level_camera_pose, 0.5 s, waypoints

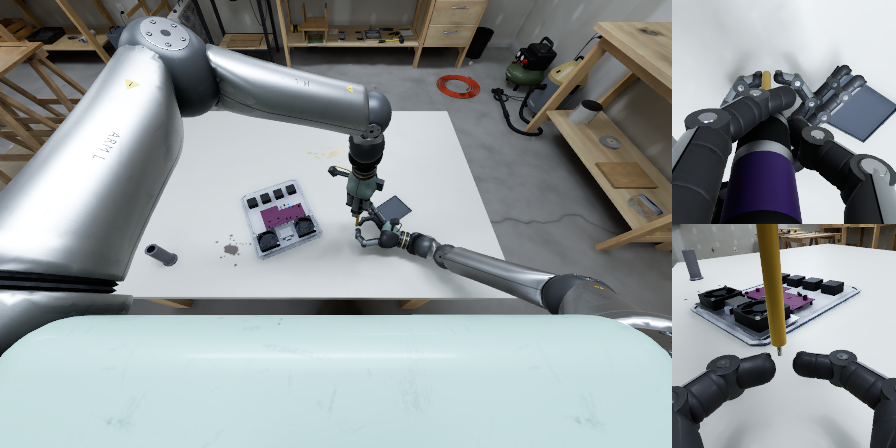R 71 681 378, -94 4 34, 34 0 94, 10, tips 0 -15 129, 23 103 129, 0 13 131, -23 103 129. L 76 556 388, 6 100 5, 44 -7 90, 24, tips 0 9 144, 23 -2 147, 0 -33 146, -23 10 140. Base. Head 0 60. Camera 751, 0 87 50, 100 0 0
R518670344406504534534500594010t500500500i500500500m500500500r500500500 L519639347506600505544493590024t500500500i500500500m500500500r500500500 B500500500 E500500

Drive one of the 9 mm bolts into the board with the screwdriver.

R525668342409527532533499595009i500501499m500499500 L501638349505600505532493594010t500481490i500501500m500527491r500500501 E500499
